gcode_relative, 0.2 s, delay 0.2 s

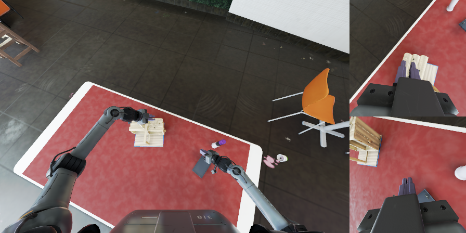R 289 -207 129, 44 46 -77, 32 -88 -35, 2. L 511 160 260, 22 -53 -82, -98 -13 -17, 13. Base. Head 0 69. Camera 216 0 1049, 36 0 -93, 0 -100 0

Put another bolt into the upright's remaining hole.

T1 G91 G1 X30.0 Y18.1 Z28.0 A8.9 B3.5 C-8.5 S0.8
T2 G91 G1 X-14.7 Y-22.7 Z22.4 A-4.4 B-4.9 C-2.6 S13.2
